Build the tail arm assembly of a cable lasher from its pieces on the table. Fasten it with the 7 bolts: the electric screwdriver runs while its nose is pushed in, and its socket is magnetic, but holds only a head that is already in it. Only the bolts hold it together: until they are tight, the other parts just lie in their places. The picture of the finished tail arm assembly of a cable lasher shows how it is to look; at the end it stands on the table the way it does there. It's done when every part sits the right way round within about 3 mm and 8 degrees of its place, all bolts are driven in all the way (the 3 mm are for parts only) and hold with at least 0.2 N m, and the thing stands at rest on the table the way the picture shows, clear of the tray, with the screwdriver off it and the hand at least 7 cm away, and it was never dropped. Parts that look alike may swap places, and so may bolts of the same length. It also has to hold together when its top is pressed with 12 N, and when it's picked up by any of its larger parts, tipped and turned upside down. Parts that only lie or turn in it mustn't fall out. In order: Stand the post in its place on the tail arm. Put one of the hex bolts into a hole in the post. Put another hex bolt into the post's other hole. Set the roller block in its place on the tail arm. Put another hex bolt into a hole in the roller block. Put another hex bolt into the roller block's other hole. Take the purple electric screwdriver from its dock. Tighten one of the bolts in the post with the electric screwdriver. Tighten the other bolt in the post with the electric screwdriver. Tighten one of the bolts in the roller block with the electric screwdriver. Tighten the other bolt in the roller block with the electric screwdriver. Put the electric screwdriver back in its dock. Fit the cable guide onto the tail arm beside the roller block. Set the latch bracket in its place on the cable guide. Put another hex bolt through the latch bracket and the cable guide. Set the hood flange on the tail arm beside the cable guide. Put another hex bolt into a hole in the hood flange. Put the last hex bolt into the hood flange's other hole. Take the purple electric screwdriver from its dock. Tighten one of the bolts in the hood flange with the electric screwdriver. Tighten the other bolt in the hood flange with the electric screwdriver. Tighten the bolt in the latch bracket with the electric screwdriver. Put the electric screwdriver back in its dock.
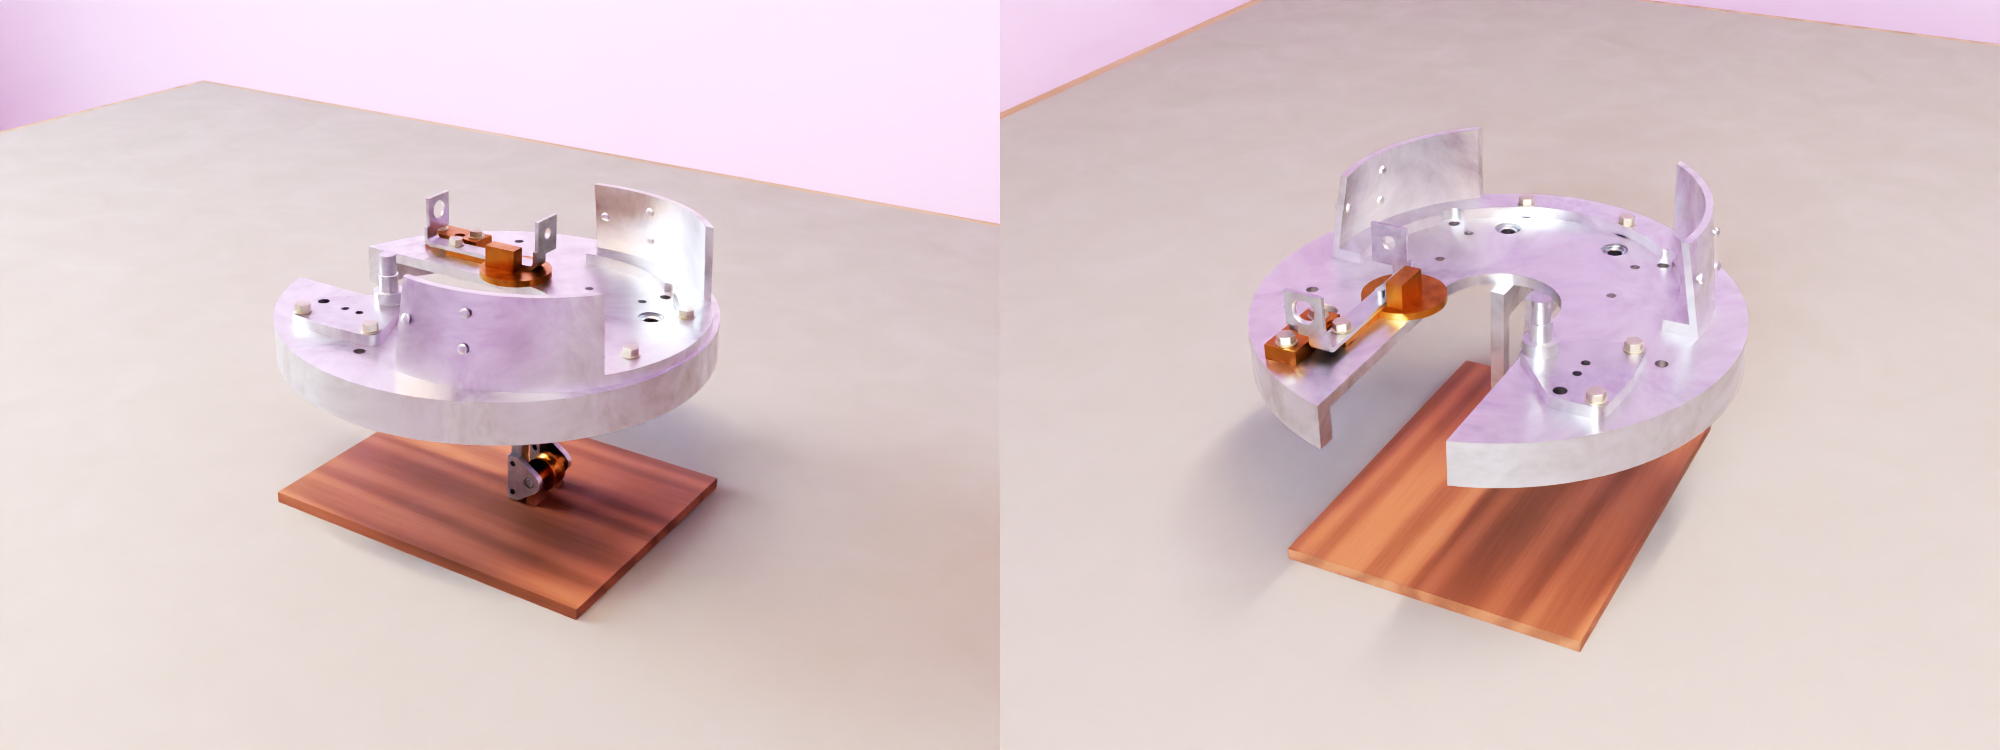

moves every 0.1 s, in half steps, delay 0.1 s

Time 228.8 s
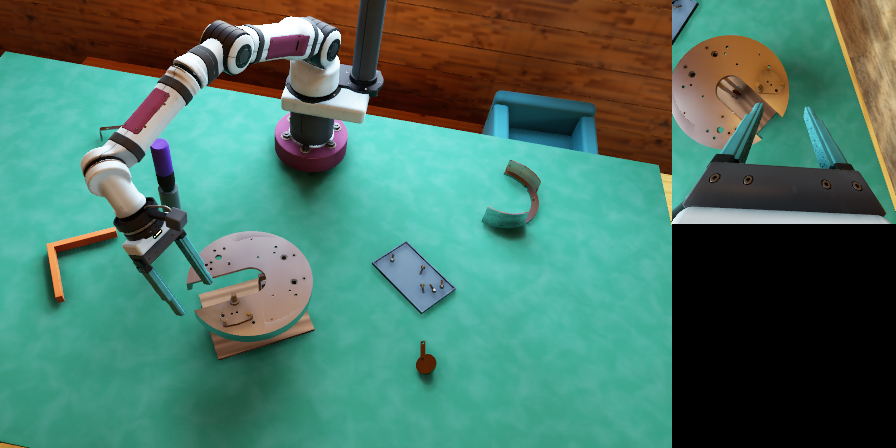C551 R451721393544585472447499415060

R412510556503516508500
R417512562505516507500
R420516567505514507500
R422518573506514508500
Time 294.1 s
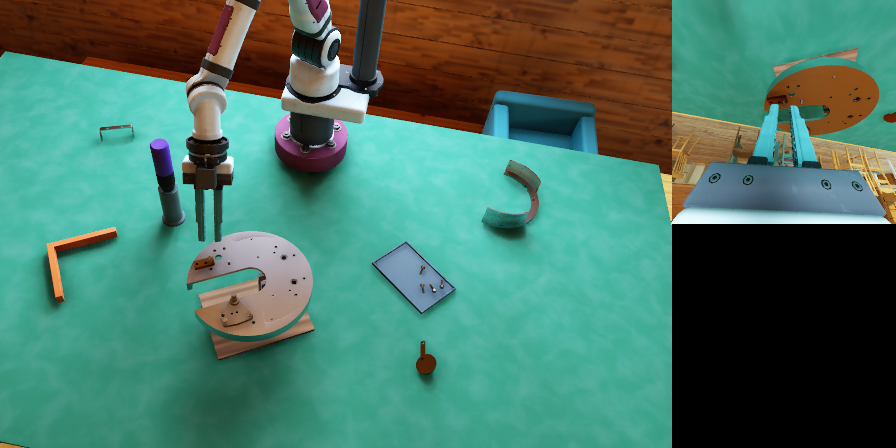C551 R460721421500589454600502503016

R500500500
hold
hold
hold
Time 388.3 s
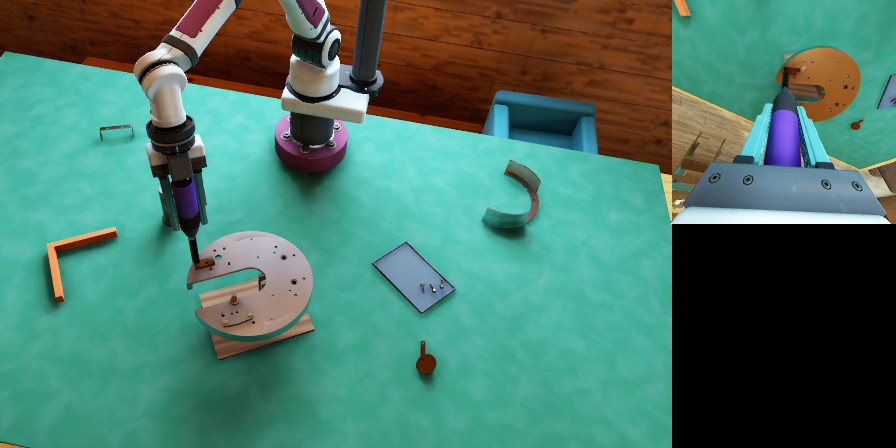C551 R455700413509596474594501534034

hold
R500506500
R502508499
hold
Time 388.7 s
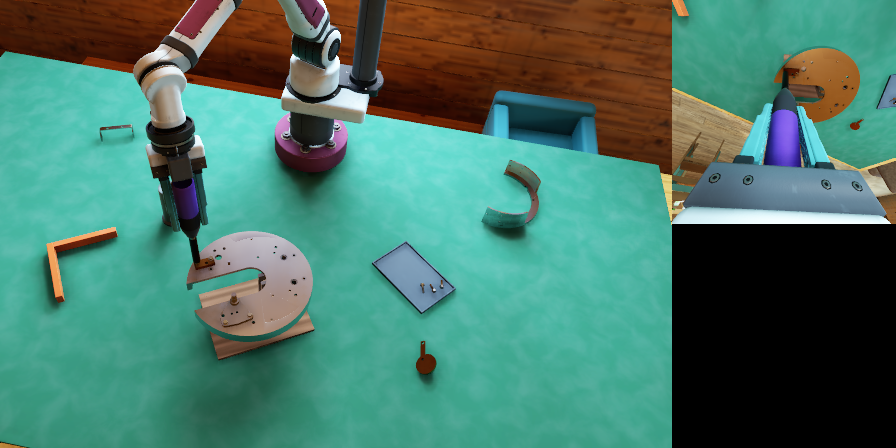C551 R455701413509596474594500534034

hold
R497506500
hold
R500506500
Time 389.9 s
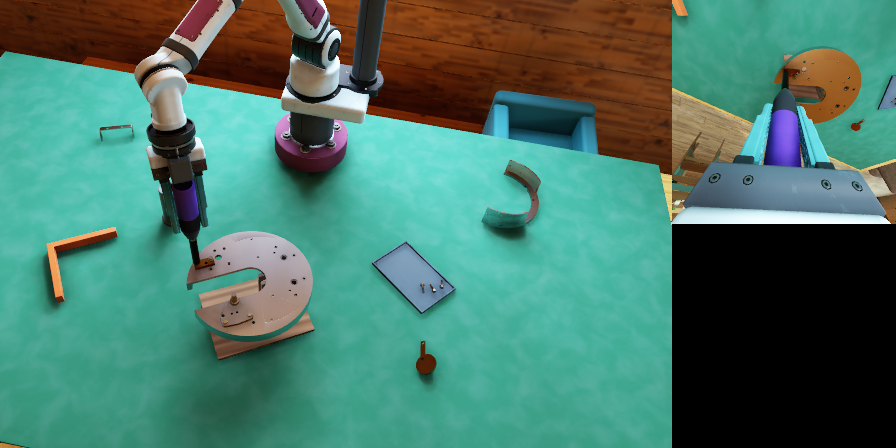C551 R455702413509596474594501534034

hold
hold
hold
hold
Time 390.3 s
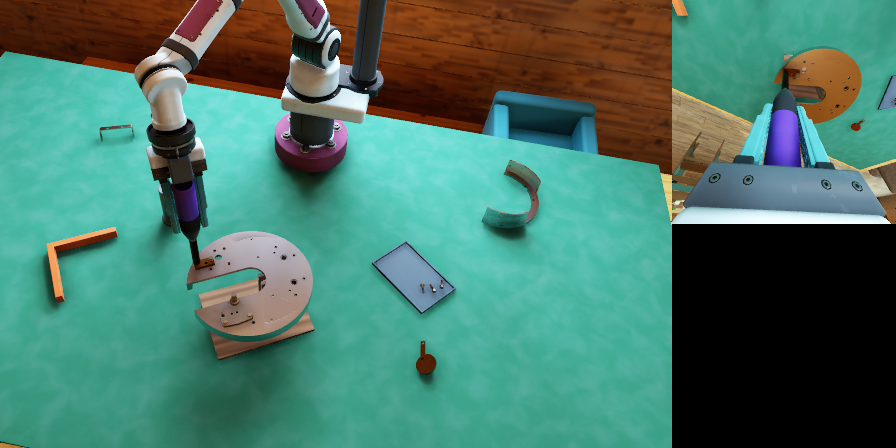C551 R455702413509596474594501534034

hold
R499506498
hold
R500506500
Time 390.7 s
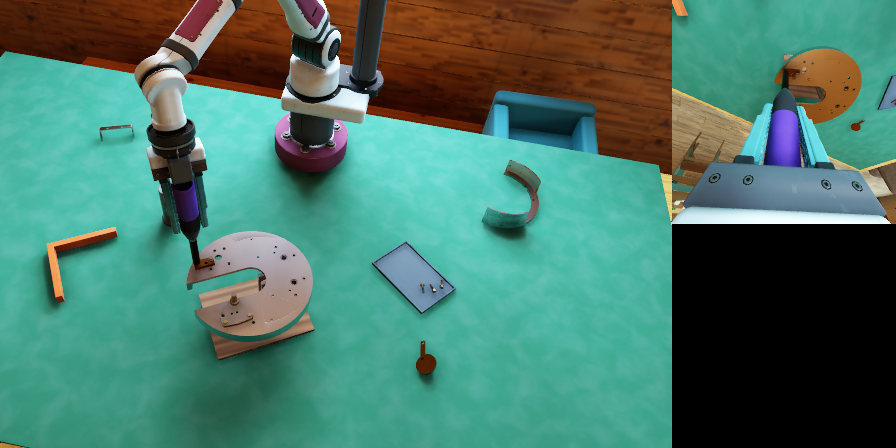C551 R455702413509596474594500534034

R500506500
hold
R500506500
R500508500
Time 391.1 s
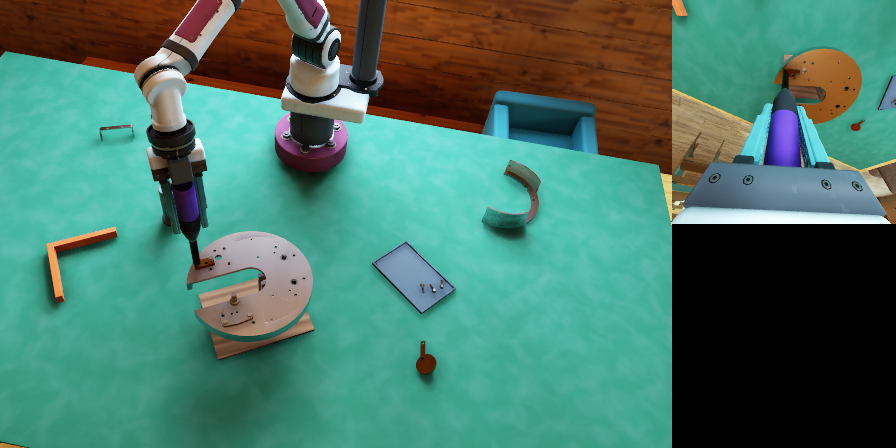C551 R455702413509596474594500534034

hold
hold
hold
hold
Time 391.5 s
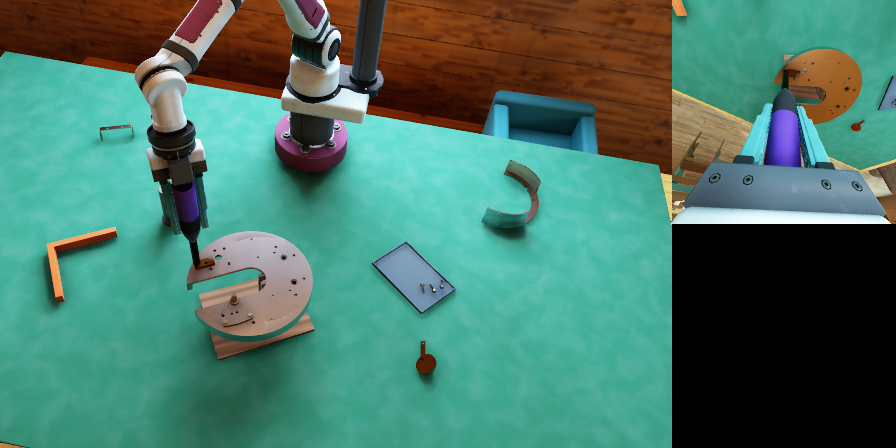C551 R455703413509596474594500534034

hold
R500508500
hold
hold
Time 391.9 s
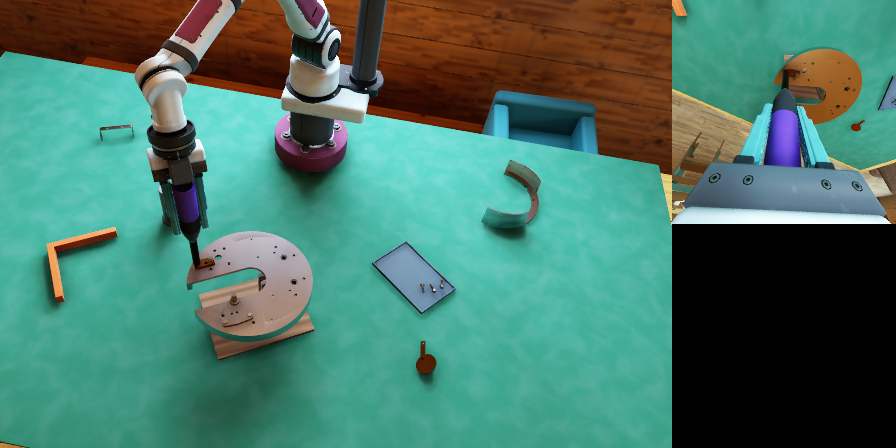C551 R455703413509596474594501534034

hold
hold
hold
hold
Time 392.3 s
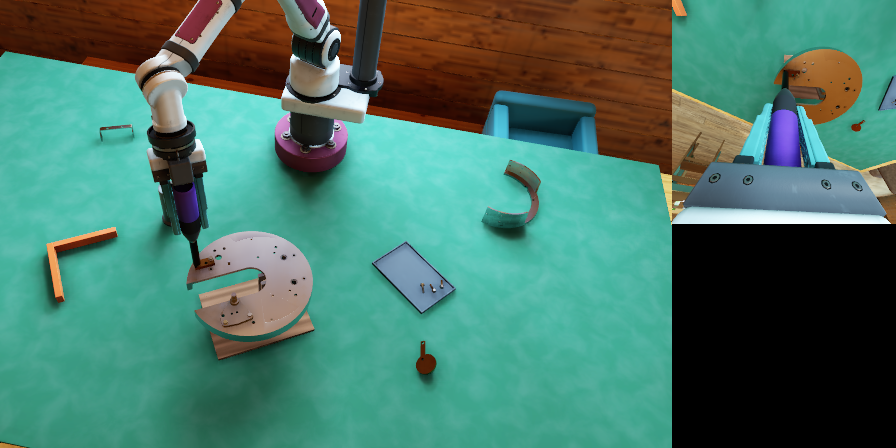C551 R455703413509596474594501534034

R499508498
hold
hold
R500506500
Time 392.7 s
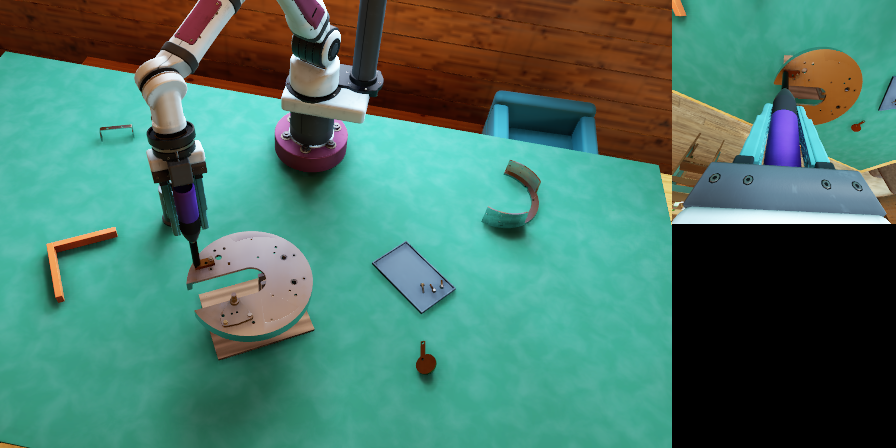C551 R455703413509596474594500534034

hold
hold
R500508500
hold
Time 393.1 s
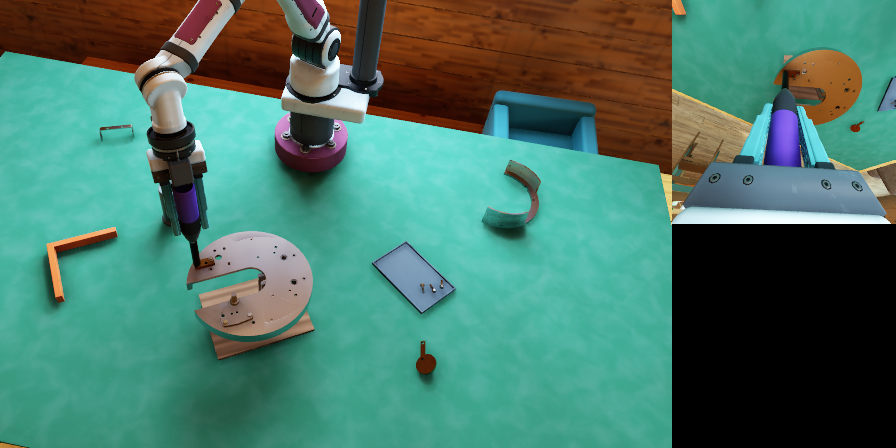C551 R455703413509596474594500534034

hold
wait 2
R499508498
hold
hold
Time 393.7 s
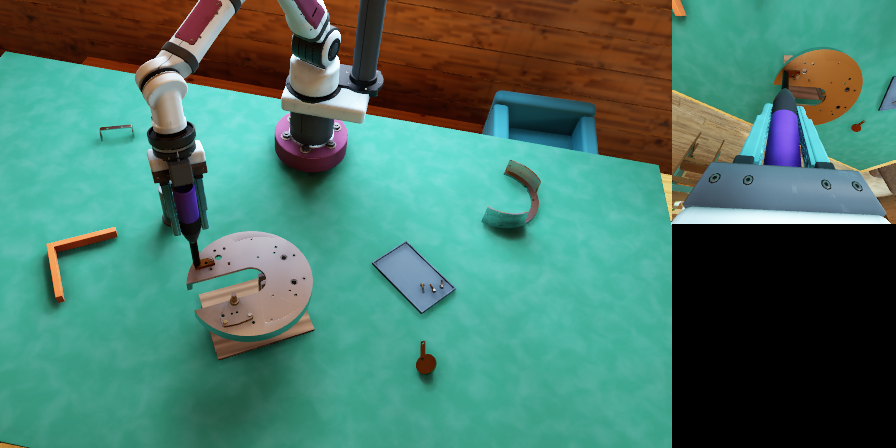C551 R455703413509596474594500534034

hold
hold
hold
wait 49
R500498500
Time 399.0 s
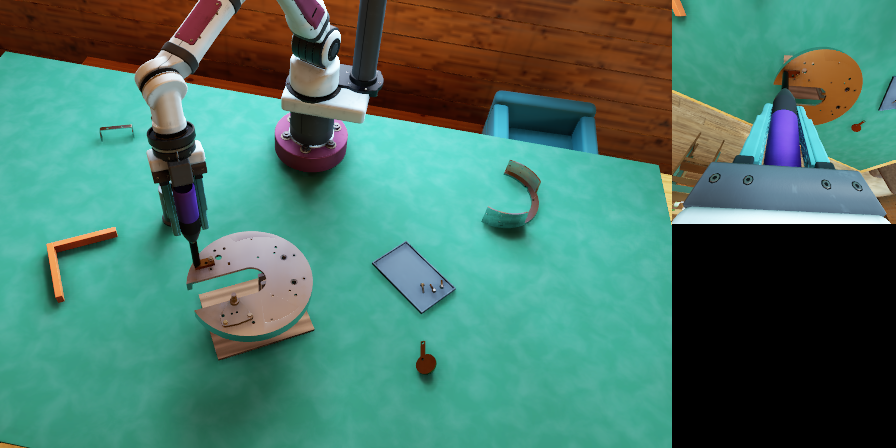C551 R455703413509596474594500534034

R500484500
R507468503
R515454504500502500500
R523464508
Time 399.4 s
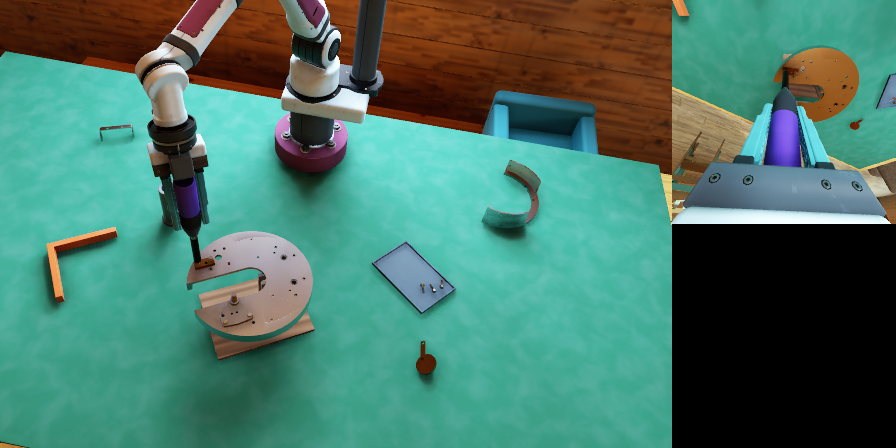C551 R456699413509596474594501534034

R528488512
R521506509
R510514503
R503512500
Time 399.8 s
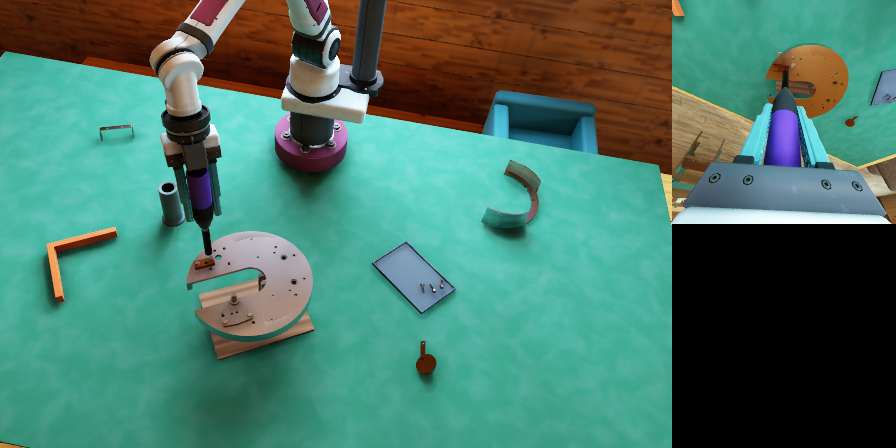C551 R461698415509596474594500533034

hold
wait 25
R502498499
R503498498501500502500
R502498499500500503500
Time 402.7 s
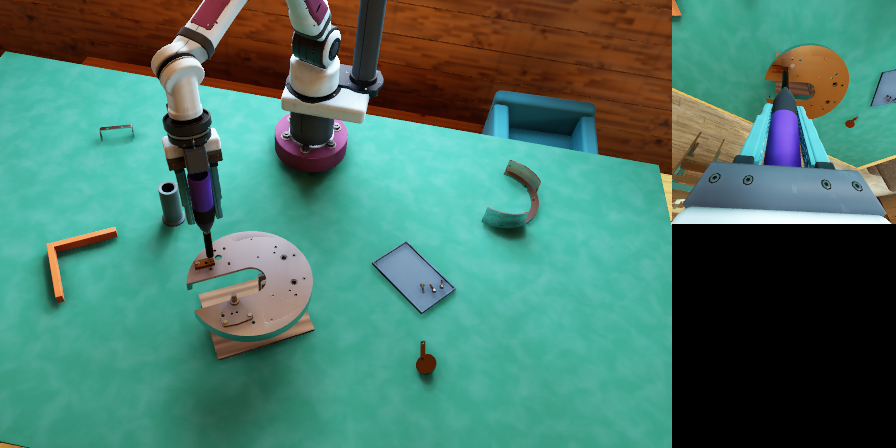C551 R461699415509596474594501533034

R500502500
R498504501
R500504500
R500504500
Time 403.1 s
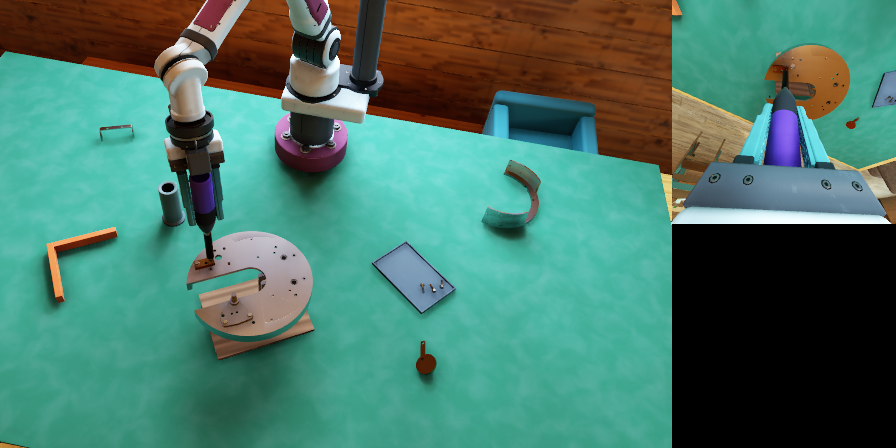C551 R461699414508596474594502533034

R500504500
R500504500
hold
R500504500
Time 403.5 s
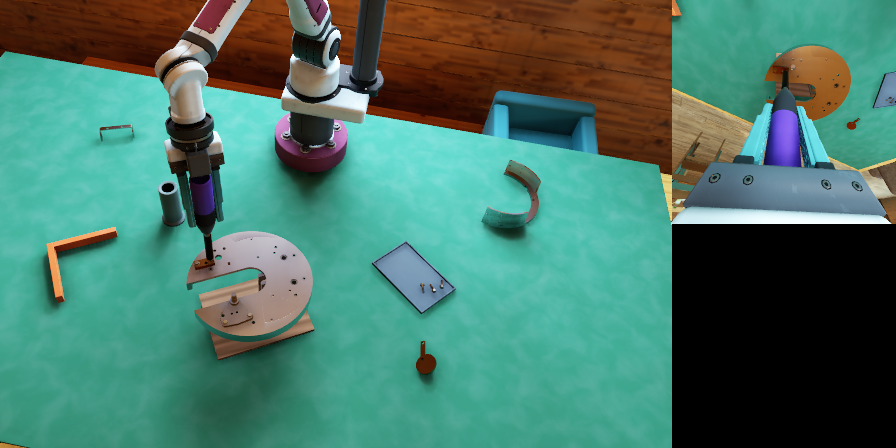C551 R461700414507596474594502533034

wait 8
R500506500
hold
hold
R503506500
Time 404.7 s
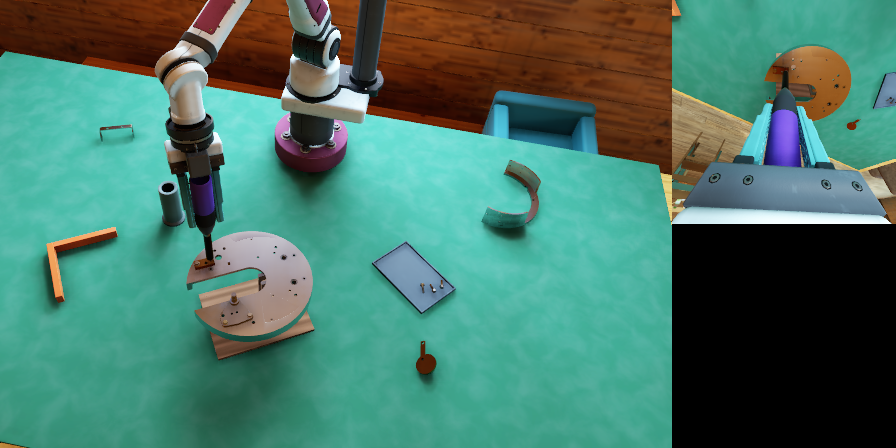C551 R461701415507596474594502533034

R503508500
hold
hold
hold
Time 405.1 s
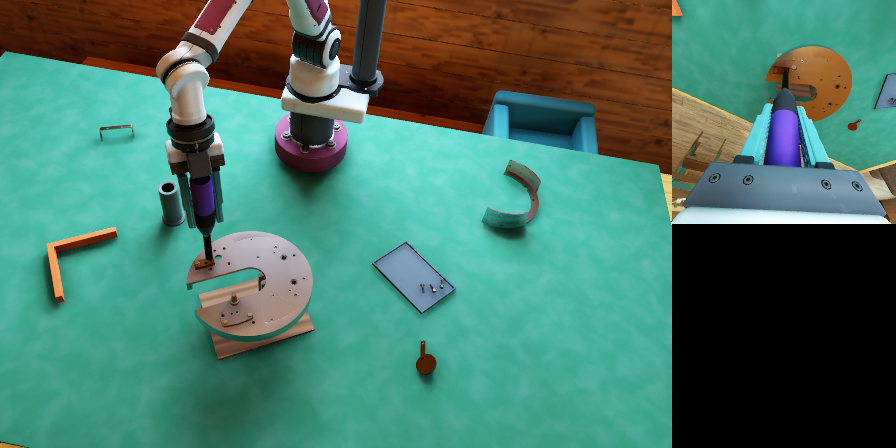C551 R461701415507596474594503533034

R502508499
hold
hold
R500506500
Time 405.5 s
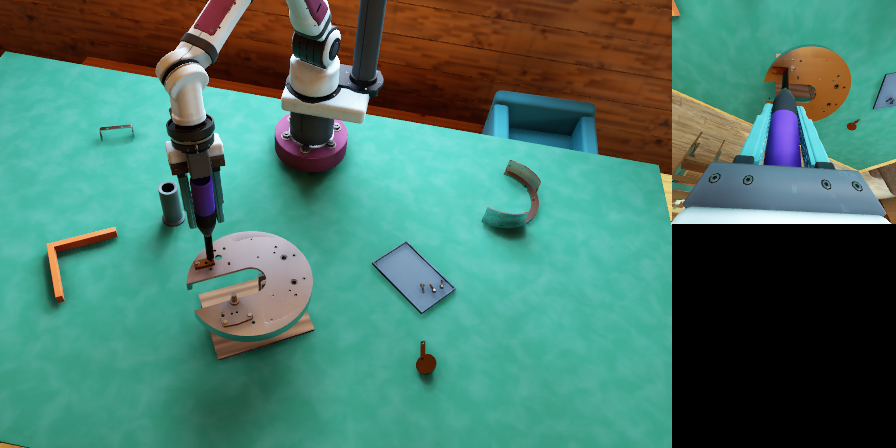C551 R461701415507596474594502533034

R499506498
hold
R500508500
hold
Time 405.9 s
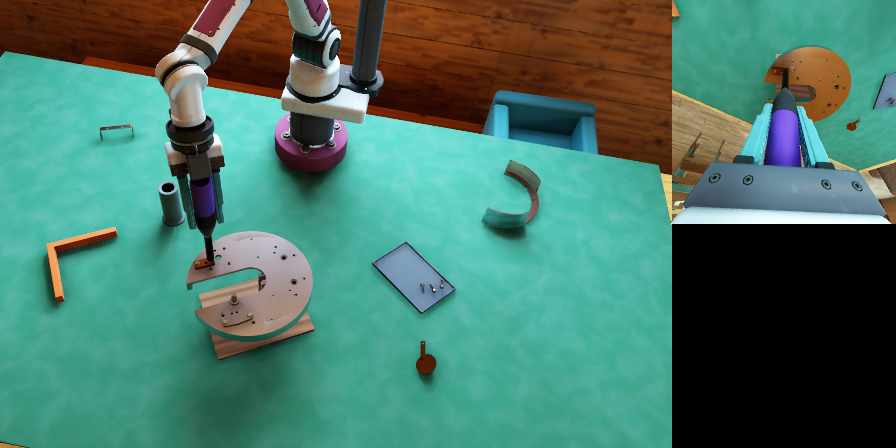C551 R461702415508596474594501533034

hold
hold
hold
R502508499
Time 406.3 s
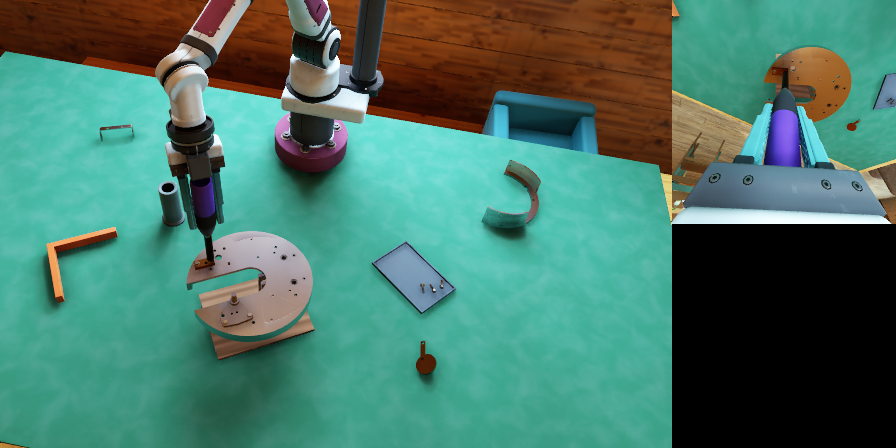C551 R461702415508596474594501533034

hold
hold
R499506498
hold
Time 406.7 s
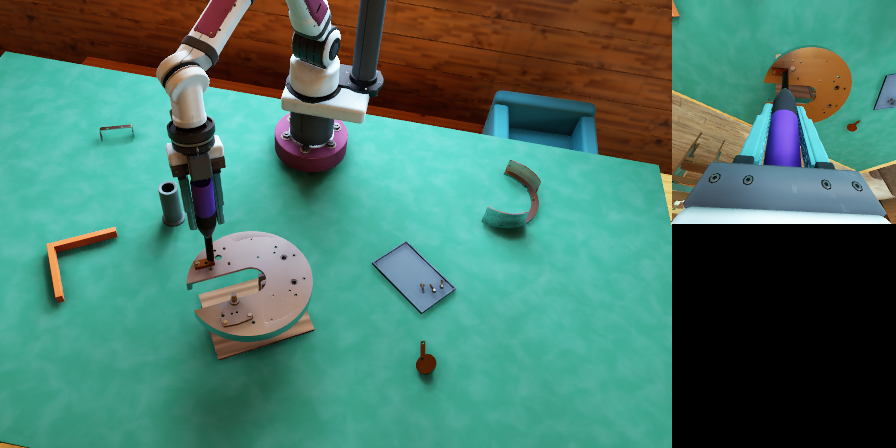C551 R461702415507596474594502533034

hold
R500506500
R502508499
hold
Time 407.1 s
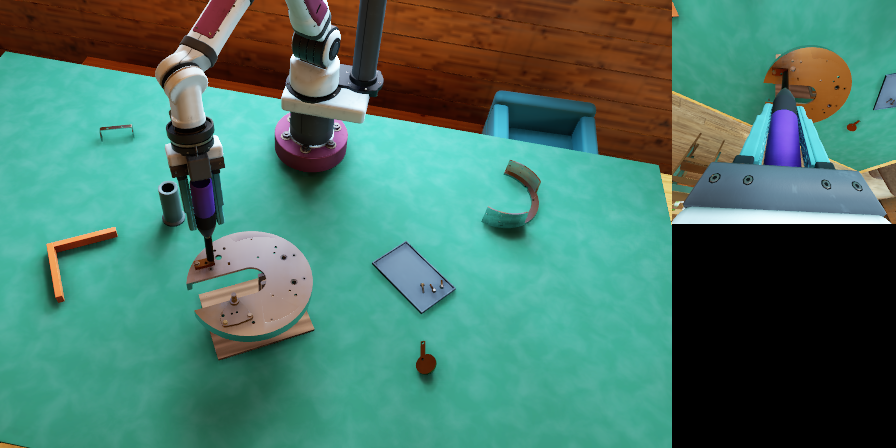C551 R461702415508596474594501533034

hold
hold
hold
R500508500
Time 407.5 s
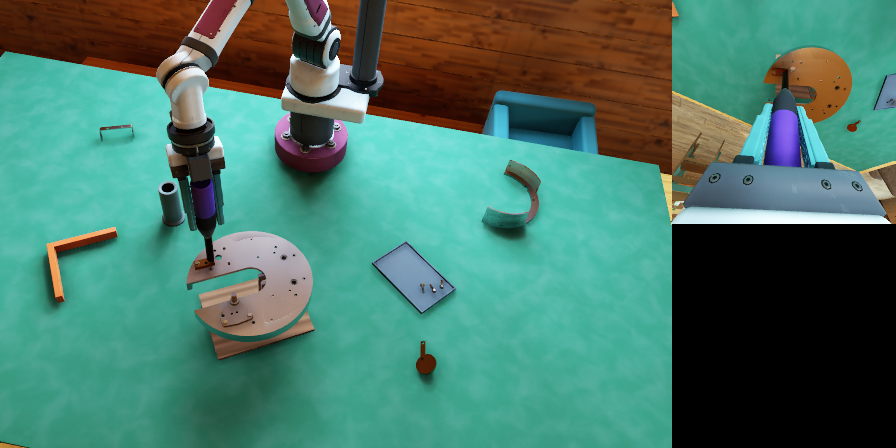C551 R461703415507596474594502533034

hold
hold
hold
R499508498
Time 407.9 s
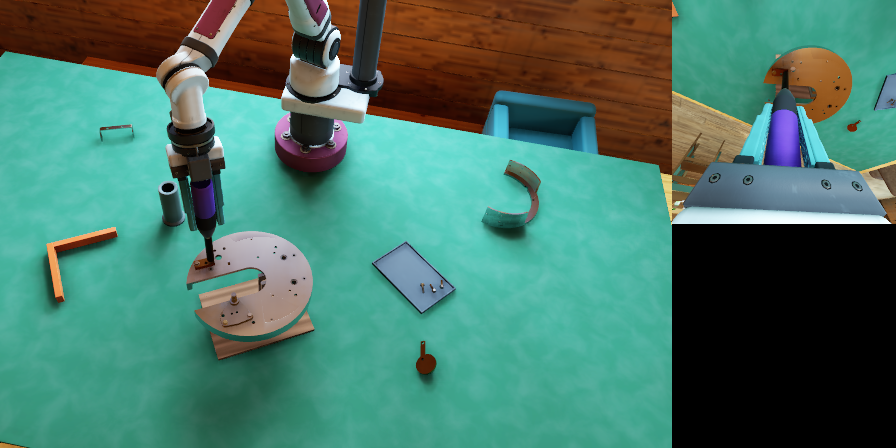C551 R461703415507596474594502533034

hold
hold
hold
R502508499
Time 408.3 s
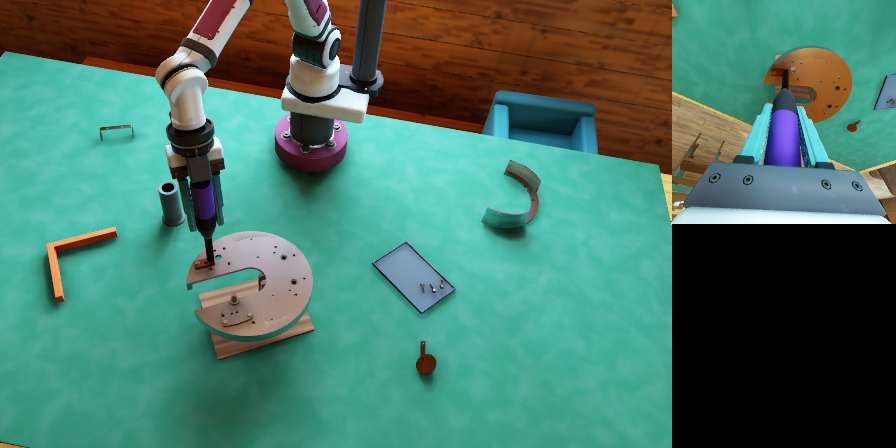C551 R461703415508596474594501533034

hold
hold
hold
hold
